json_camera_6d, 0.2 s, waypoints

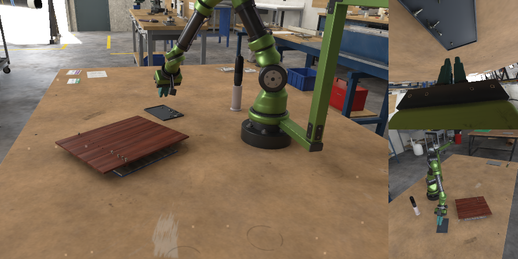R -125 -148 1302, -27 48 84, -91 15 -38, 11. Camera 459, 2 -92 -40
{"arm": {"position": [-0.125, -0.148, 1.302], "rotation": [0.309, 0.867, -0.391, -0.911, 0.152, -0.383], "gripper": 0.011}}

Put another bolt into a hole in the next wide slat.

{"arm": {"position": [-0.134, -0.125, 1.327], "rotation": [0.286, 0.886, -0.365, -0.918, 0.144, -0.370], "gripper": 0.011}}
